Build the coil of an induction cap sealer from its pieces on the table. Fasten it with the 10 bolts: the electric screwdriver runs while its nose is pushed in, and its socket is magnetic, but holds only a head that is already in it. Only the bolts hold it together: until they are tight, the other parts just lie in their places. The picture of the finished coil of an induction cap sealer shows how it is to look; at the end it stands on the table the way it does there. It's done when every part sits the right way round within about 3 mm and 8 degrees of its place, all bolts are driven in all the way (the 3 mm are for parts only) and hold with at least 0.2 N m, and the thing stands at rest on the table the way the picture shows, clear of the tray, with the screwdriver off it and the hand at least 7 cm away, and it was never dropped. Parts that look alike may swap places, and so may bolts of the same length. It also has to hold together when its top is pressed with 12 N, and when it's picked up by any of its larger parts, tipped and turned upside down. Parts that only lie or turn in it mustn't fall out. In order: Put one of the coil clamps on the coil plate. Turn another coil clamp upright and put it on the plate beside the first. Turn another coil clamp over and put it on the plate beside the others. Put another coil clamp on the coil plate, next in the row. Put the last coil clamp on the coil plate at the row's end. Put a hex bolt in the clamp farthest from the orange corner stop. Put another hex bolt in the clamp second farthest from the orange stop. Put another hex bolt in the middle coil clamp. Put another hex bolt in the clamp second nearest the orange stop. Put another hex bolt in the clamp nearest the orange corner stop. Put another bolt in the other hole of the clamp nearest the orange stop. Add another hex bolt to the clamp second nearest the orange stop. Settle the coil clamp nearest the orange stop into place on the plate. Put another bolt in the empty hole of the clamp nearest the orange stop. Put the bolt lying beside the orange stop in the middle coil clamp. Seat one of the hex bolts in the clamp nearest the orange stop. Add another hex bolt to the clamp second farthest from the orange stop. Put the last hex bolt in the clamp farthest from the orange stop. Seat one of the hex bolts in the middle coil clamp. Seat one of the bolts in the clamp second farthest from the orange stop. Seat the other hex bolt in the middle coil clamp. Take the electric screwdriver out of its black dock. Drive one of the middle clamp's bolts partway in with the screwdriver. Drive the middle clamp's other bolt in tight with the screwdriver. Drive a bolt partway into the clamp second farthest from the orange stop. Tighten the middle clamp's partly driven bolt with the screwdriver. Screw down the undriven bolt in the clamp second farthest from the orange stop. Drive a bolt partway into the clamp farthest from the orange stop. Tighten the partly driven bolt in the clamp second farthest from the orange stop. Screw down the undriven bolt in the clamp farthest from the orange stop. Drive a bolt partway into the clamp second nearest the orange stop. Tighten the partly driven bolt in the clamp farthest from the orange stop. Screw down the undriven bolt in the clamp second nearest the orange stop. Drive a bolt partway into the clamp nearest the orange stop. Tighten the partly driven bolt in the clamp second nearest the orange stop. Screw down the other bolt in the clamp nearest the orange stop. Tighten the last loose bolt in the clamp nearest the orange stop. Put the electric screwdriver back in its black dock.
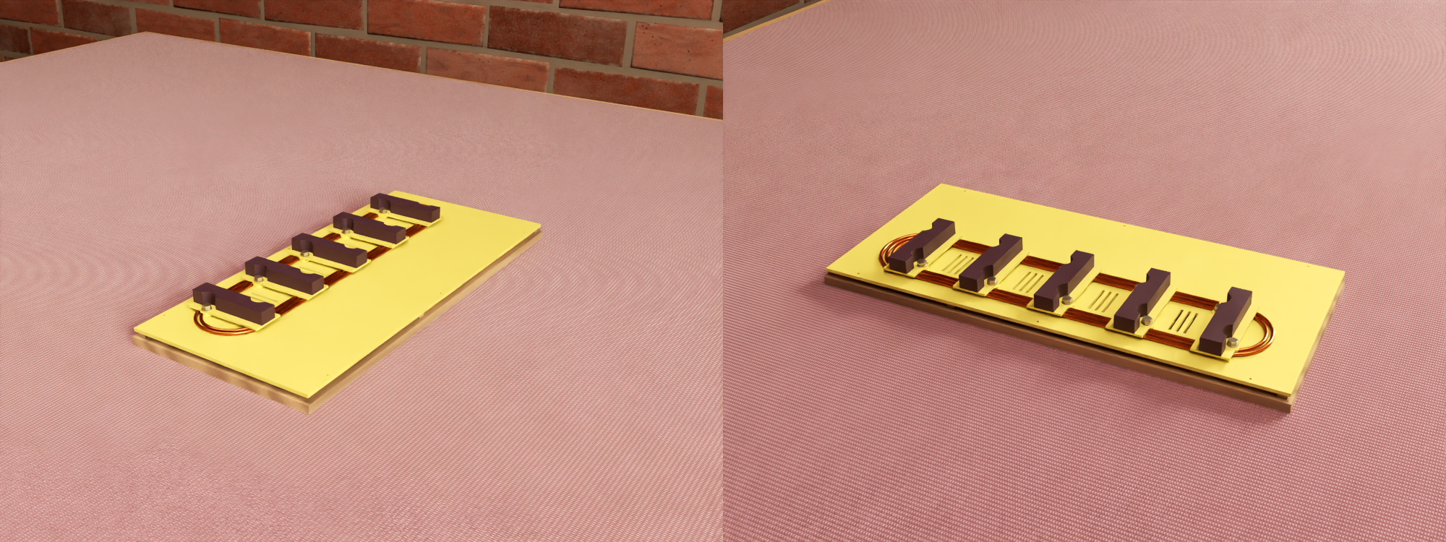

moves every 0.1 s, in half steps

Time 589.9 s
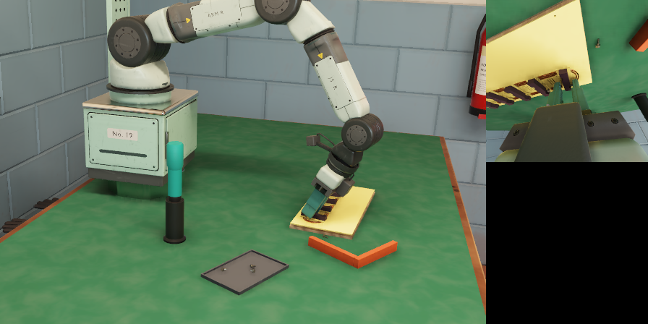C518 R542630572461589523449500414022e521513583

hold
R500500500500500500497
hold
R500500500500500500497
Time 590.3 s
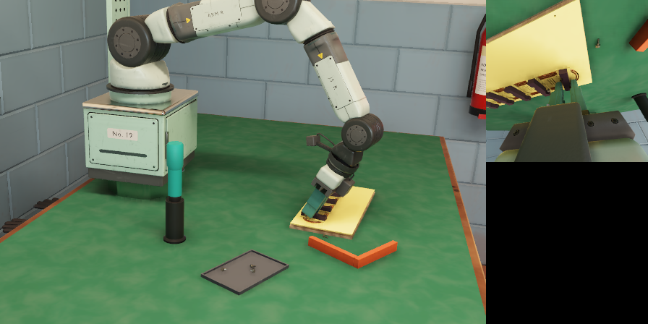C518 R542630572461589523449500414017e521513583

hold
R500500500500500500497
hold
hold
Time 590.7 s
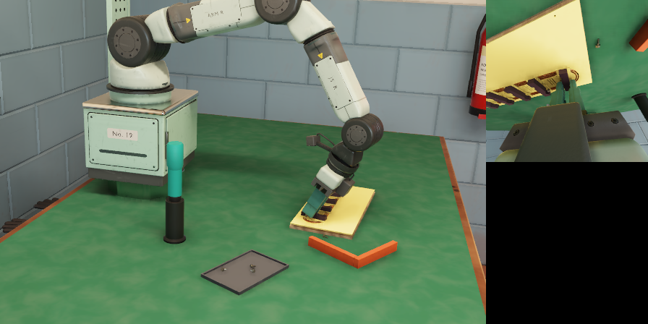C518 R542630572461589523449500414013e521513583

hold
hold
hold
hold
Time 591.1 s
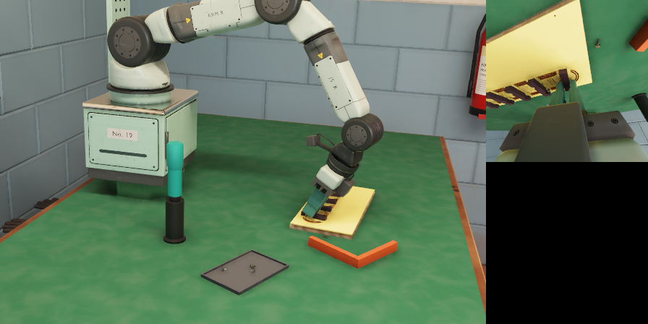C518 R542630572461589523449500414013e521513583

hold
hold
hold
hold
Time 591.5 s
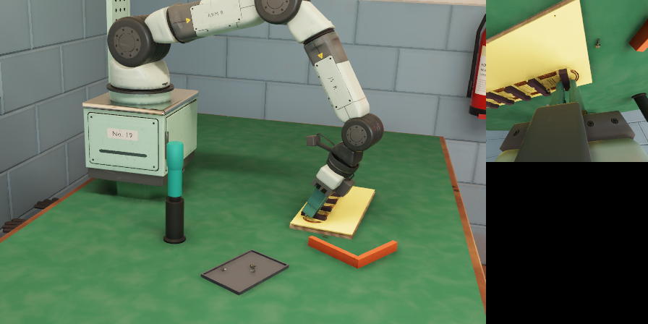C518 R542630572461589523449500414013e521513583

hold
hold
hold
hold
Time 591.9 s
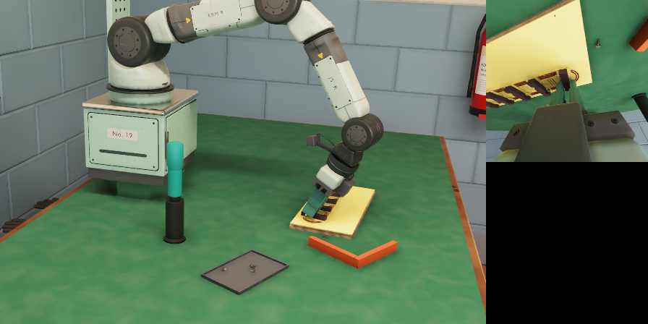C518 R542630572461589523449500414013e521513583

hold
hold
hold
hold
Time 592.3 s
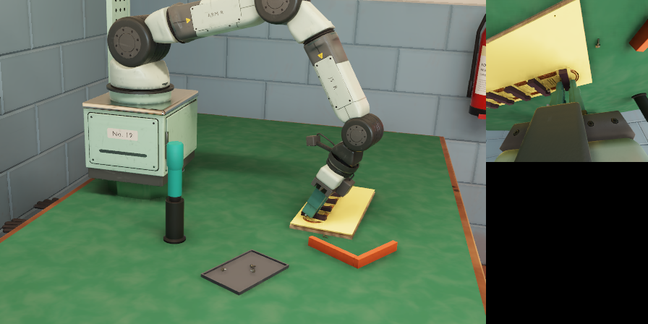C518 R542630572461589523449500414013e521513583

R500498500
hold
R500496500
R500496500
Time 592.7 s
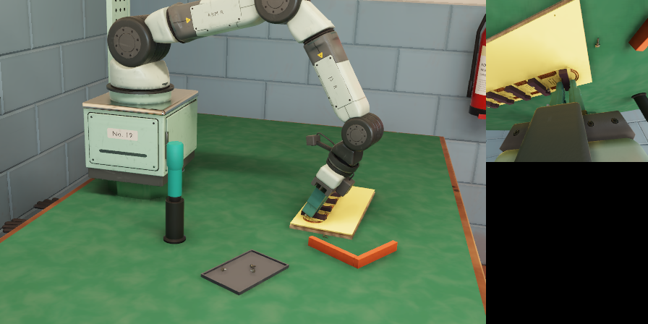C518 R542629572461589523449500414013e521513583

R500496500
R500496500
hold
hold
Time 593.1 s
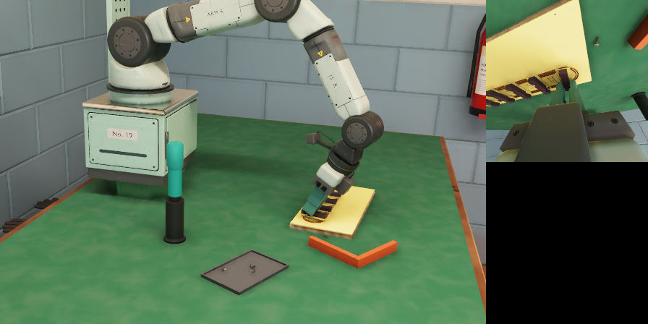C518 R542629572461589523449500414013e521512583

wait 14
R500498500
R500496500
R500494500500496500500
R500498500500486500500
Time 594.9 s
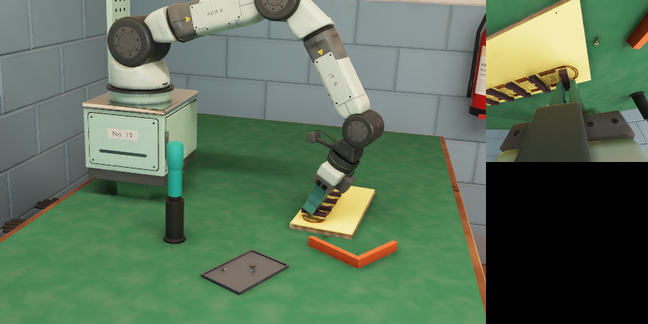C518 R542628572460589522452500413013e521512583

R498500502500480500500
R498500502500478500500
R498500502500482500500
R498504502
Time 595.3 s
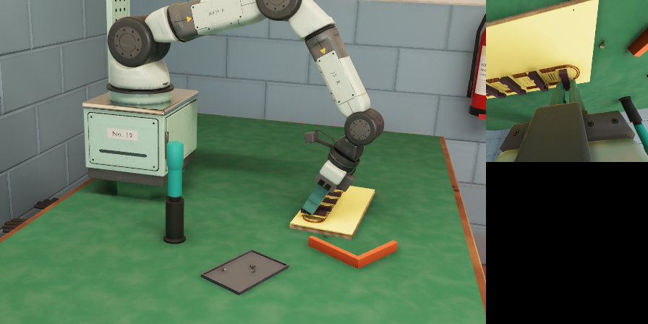C518 R542628572458589516464500407013e521512585

hold
R500502500
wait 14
R500500498
hold
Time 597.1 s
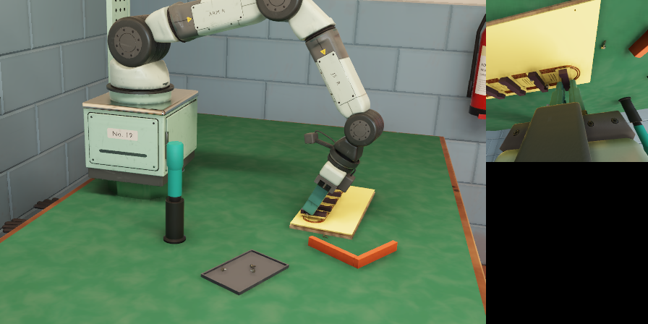C518 R542628572458589516464500407013e522512585

hold
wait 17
R500504500
R500508500
R500508500
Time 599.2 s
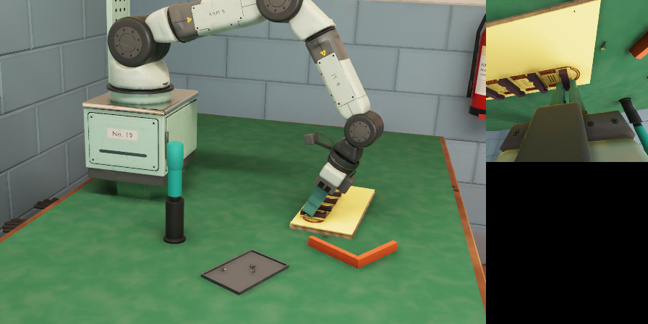C518 R542629572458589516464500407013e522513585

hold
hold
hold
hold
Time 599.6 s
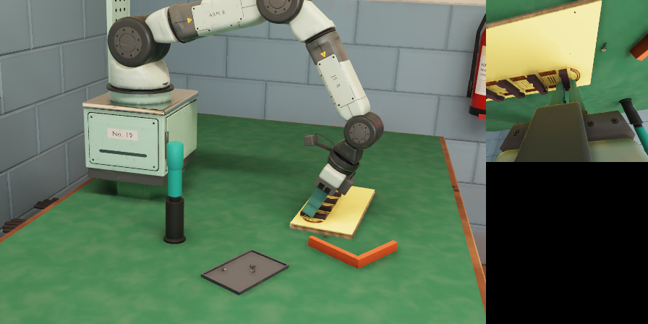C518 R542630572458589516464500407013e522513585

hold
hold
hold
hold
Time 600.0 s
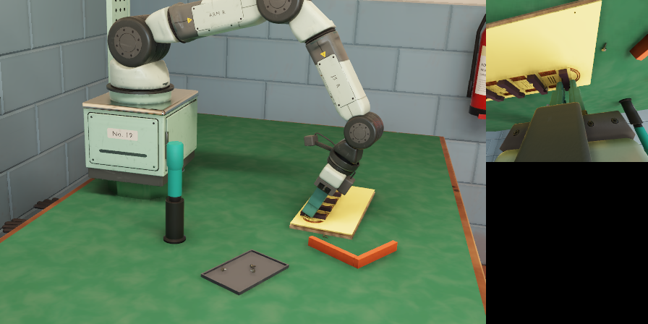C518 R542630572458589516464500407013e522513585

hold
hold
hold
hold
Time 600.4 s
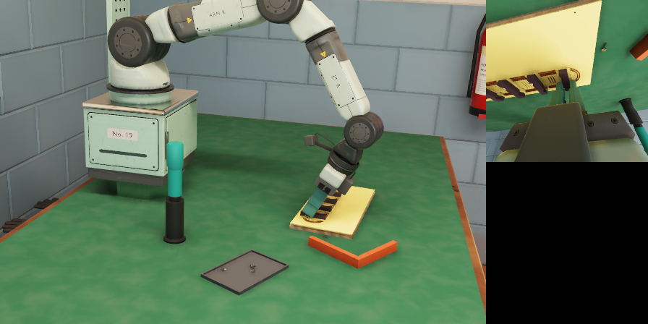C518 R542630572458589516464500407013e522513585

hold
hold
hold
hold
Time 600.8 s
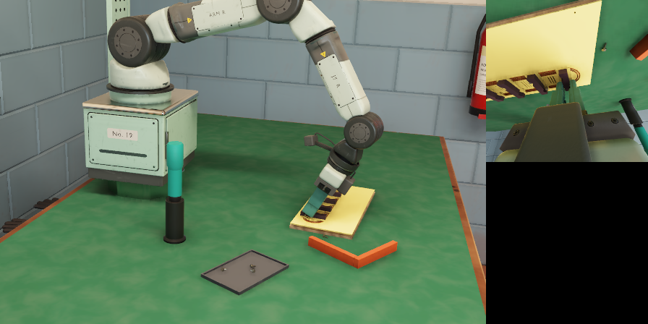C518 R542630572458589516464500407013e522513585

hold
hold
hold
hold
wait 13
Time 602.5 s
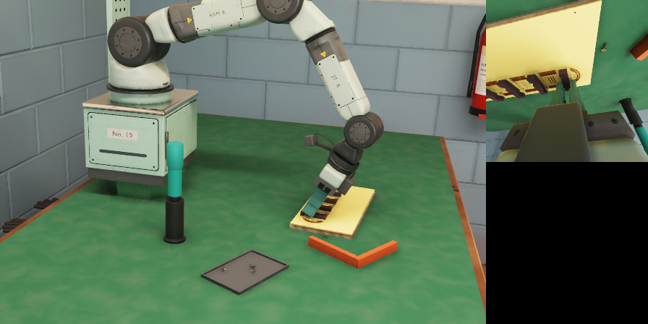C518 R542630572458589516464500407013e522513585

R500500500500500500508
hold
hold
hold
R500498500
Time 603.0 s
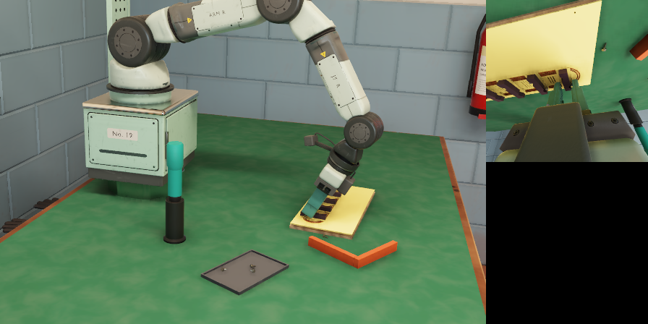C518 R542630572458589516464500407021e522513585

R500490500
R499480496
R490472479500502500500
R476472460500506502504
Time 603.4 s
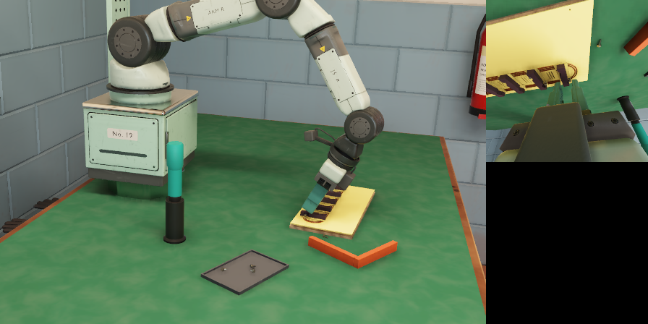C518 R541626570458589517464500407021e520510584

R466476437500516502500
R456482419501524504500
R451490411503526504500
R449496412503528504500
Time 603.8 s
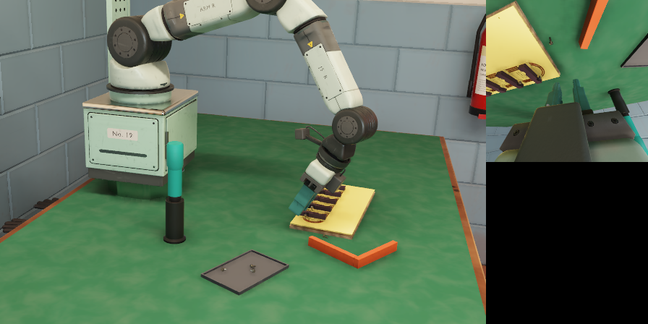C518 R534622556459588522452500412025e515508573

R450500416503528504500
R450500416503528504500
R452504417503528504503
R456508415500530502500
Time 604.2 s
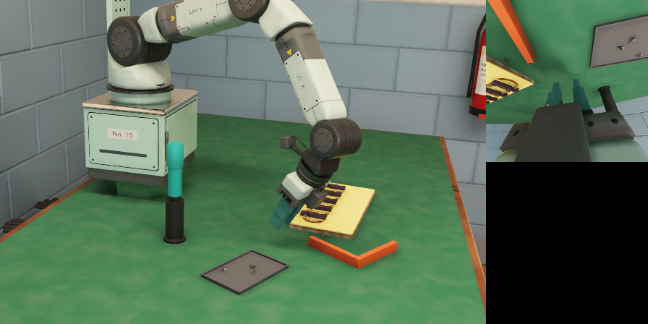C518 R522622536463586534433500426025e507513560

R456510415500530502500
R456510417502528502500
R456518419502524502497
R459528424502520502500
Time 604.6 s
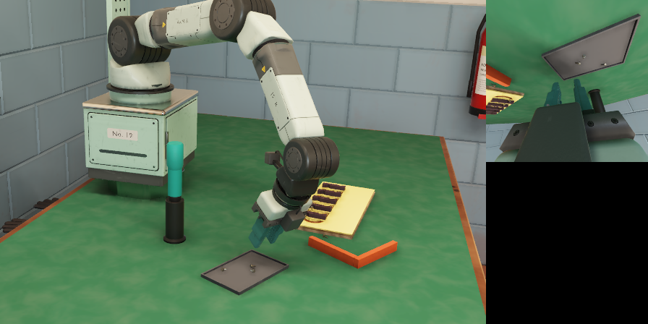C518 R512625517470585542419500442028e499522547

R470536447502514502500
R485536476
R497528493
R502518500
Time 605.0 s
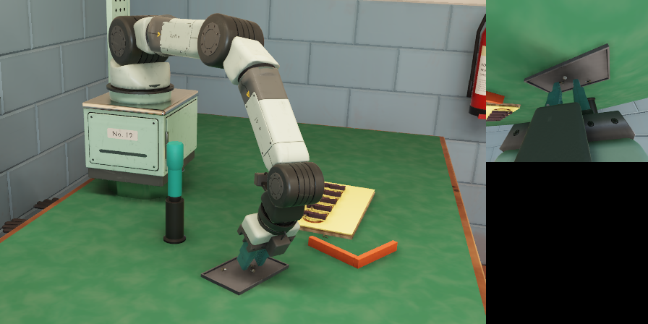C518 R508632510472585545415500447025e494533541

hold
R502502500500500500503
hold
hold
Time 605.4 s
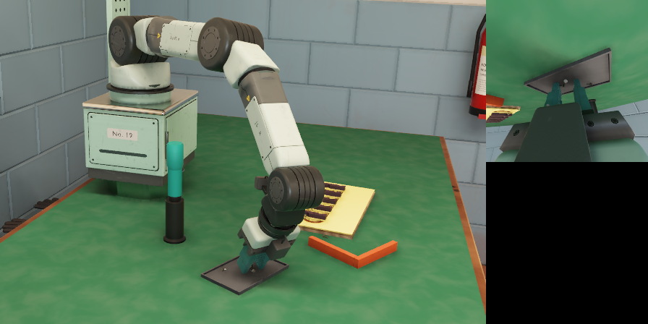C518 R508633510472585545415500447028e495534541

R500500502500500500497
hold
R500500500
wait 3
R500500500500500500503
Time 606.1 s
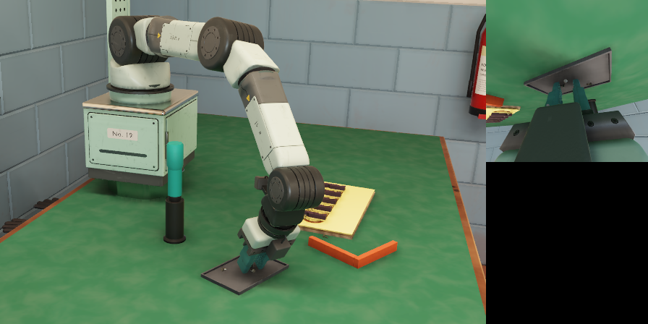C518 R508633510472585545415500447025e495534541

hold
R500500500500500500497
hold
hold
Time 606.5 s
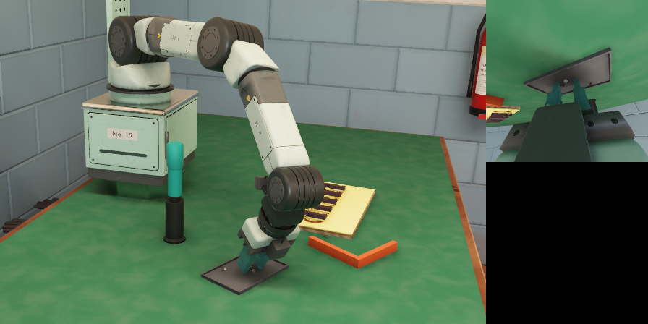C518 R508633510472585545415500447024e495534541

hold
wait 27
R502500498
hold
hold
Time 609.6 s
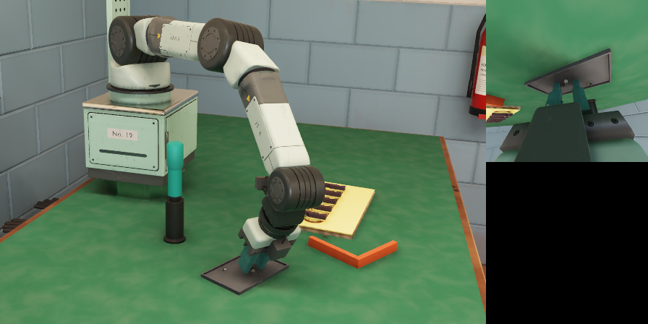C518 R508633510472585545415500447024e495534541

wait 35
R500500500500500500493
hold
hold
R500500500500500500493
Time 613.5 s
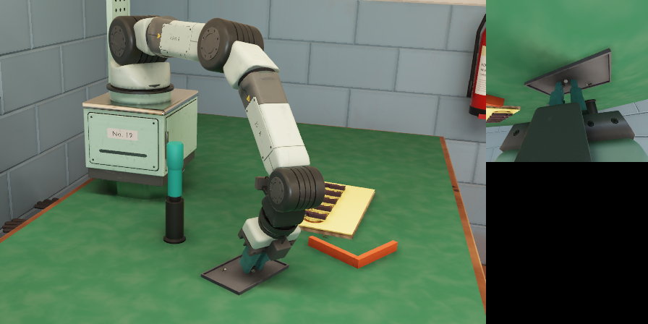C518 R508633510472585545415500447011e495534541

hold
R500500500500500500497
hold
R500500500500500500497
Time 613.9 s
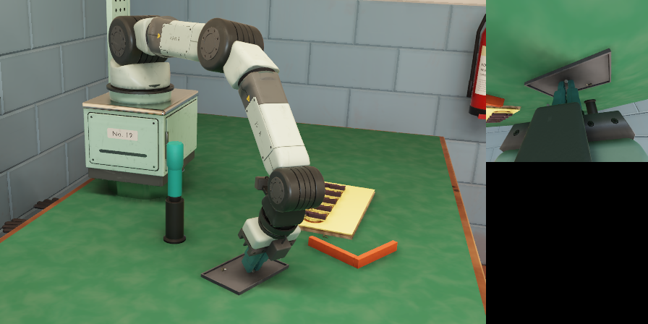C518 R508633510472585545415500447006e495534541

hold
hold
R500500500500502500500
R500496500500510500500
R500492502500520500500
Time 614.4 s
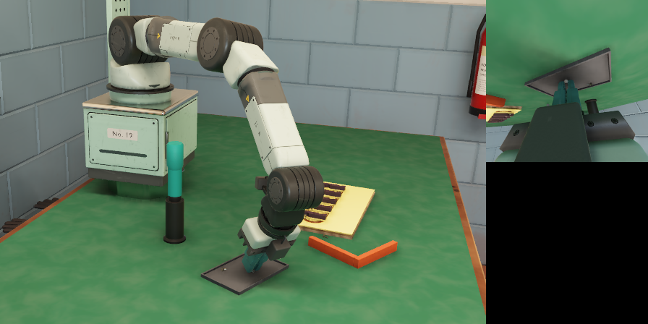C518 R508633510473585546413500450006e494534541

R502492502500536500500
R504496501500550500500
R506496501500556500500
R506496499500558500500
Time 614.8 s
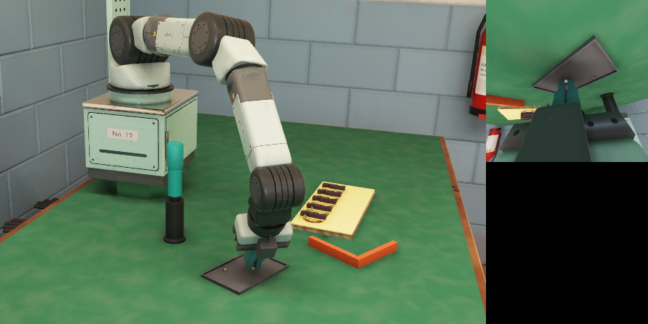C518 R509631510490585552402500481006e490531538

R504498499500560500500
R504500501500560500500
R506502501500558500500
R506502497498558500500
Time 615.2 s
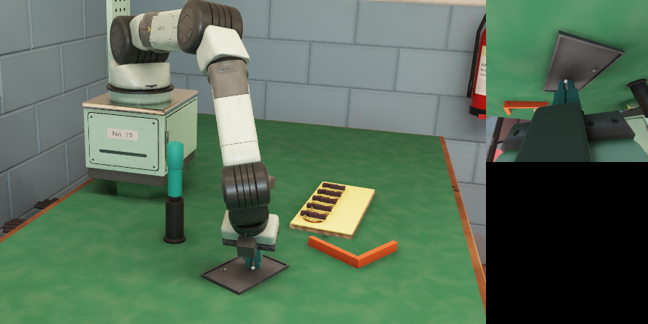C518 R510631510511585552402500520006e484525536

R506504497500558500500
R504502497500554500500
R502504500500536500500
R502506500500516498500
